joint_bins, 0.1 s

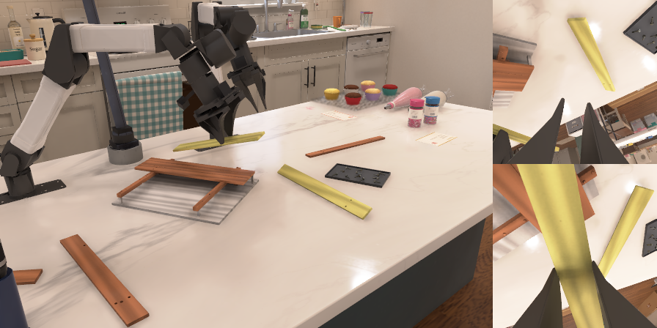R joints 50 37 55 58 92 36, 381 107 902, 36 36 -86, -28 92 27, 31. L joints 17 -22 115 53 97 -29, 331 260 938, 57 -5 -82, 58 73 37, 20. Camera 1176 -420 1209, -75 55 -37, 60 80 -3

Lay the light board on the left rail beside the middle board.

124 133 128 139 122 112 94 116 151 114 132 109 132 68
